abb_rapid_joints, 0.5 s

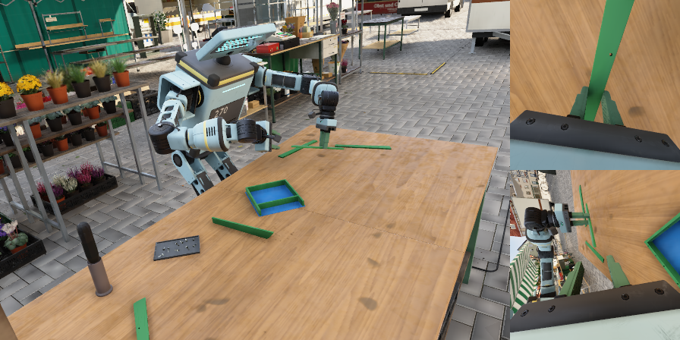R joints 94 59 -67 95 -46 64 8, 523 -202 970, 0 88 -48, 21 -47 -86, 43. L joints 106 23 -82 76 -91 78 -78, 592 72 861, -1 -29 -96, -78 60 -18, 25. Torso joints 392. Base. Camera 1301 -1357 1484, -56 72 -41, 81 58 -9
T_ROB_R: MoveAbsJ [94.4,59.4,-66.7,94.6,-45.8,63.9,8.3], vmax, fine, tool0;
T_ROB_R: g_MoveTo 42.7;
T_ROB_L: MoveAbsJ [106.4,23.0,-82.0,75.7,-90.7,77.8,-78.2], vmax, fine, tool0;
T_ROB_L: g_MoveTo 25.5;
Set_torso [391.7];
Set_base [0.0,0.0,0.0];

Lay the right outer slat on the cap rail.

T_ROB_R: MoveAbsJ [80.1,44.8,-57.1,74.3,-22.4,67.7,-7.2], vmax, fine, tool0;
T_ROB_L: MoveAbsJ [100.1,25.6,-73.0,82.3,-84.3,66.8,-96.1], vmax, fine, tool0;
T_ROB_L: g_MoveTo 0.2;
